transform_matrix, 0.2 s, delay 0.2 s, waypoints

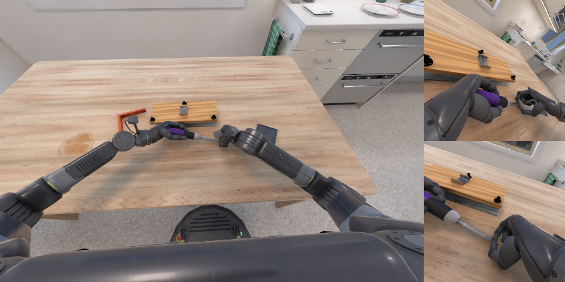R 449 -63 -2, 5 38 -93, 100 -9 1, 0, tips 18 38 107, 20 51 108, 7 45 65, -10 42 58, -22 41 53. L 461 91 52, -17 -93 -34, -98 11 19, 23, tips 16 -28 124, 23 -66 125, 6 -66 124, -10 -43 56, -22 -42 51. Base. Head -3 53. Camera 109 -4 552, 53 -4 -85, -6 -100 1
right matrix: 0.077 0.996 0.046 0.449 0.923 -0.089 0.375 -0.063 0.378 0.014 -0.926 -0.002; gripper: 0.000; thumb: 0.018 0.038 0.107; index: 0.020 0.051 0.108; middle: 0.007 0.045 0.065; ring: -0.010 0.042 0.058; little: -0.022 0.041 0.053
left matrix: 0.139 -0.976 -0.169 0.461 -0.361 0.109 -0.926 0.091 0.922 0.190 -0.337 0.052; gripper: 0.023; thumb: 0.016 -0.028 0.124; index: 0.023 -0.066 0.125; middle: 0.006 -0.066 0.124; ring: -0.010 -0.043 0.056; little: -0.022 -0.042 0.051
base: 0.000 0.000 0.000
head: -0.059 0.922

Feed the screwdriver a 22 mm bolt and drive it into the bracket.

right matrix: 0.076 0.996 0.047 0.448 0.923 -0.088 0.376 -0.067 0.378 0.014 -0.926 -0.002; thumb: 0.018 0.040 0.106; index: 0.019 0.049 0.107; middle: 0.007 0.044 0.068; ring: -0.010 0.041 0.060; little: -0.021 0.041 0.054
left matrix: 0.141 -0.976 -0.168 0.460 -0.361 0.107 -0.927 0.090 0.922 0.191 -0.337 0.051; gripper: 0.009; thumb: 0.018 -0.049 0.117; index: 0.022 -0.056 0.122; middle: 0.006 -0.057 0.120; little: -0.021 -0.042 0.052
base: 0.000 0.000 0.001
